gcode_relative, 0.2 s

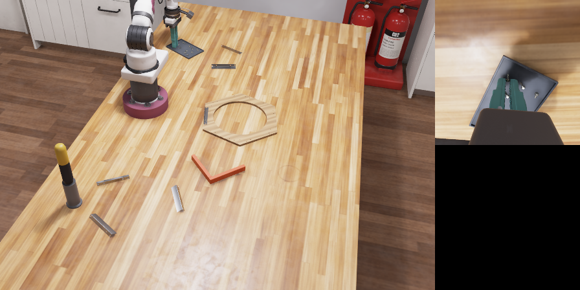R -26 440 21, 3 0 -100, 14 99 0, 6. Camera 603 -1361 1107, -17 73 -66, 97 25 2

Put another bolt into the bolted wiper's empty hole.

G91 G1 X14.9 Y-5.9 Z15.5 A-1.4 B-0.6 C-2.0 S0.2
